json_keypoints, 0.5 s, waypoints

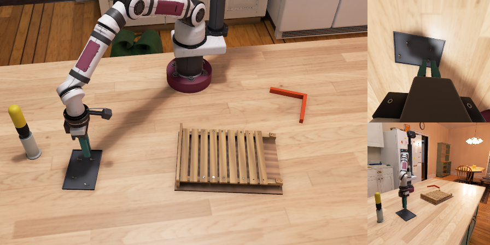R 348 -363 50, 0 0 -100, -100 8 0, 11. Camera 1131 -171 995, -67 9 -74, 13 99 0
{"arm": {"points": [348.0, -363.0, 170.0, 363.5, -364.7, 50.0, 332.5, -362.1, 50.0]}}

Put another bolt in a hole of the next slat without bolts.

{"arm": {"points": [348.4, -360.8, 139.4, 363.9, -362.8, 19.4, 332.9, -359.7, 19.4]}}
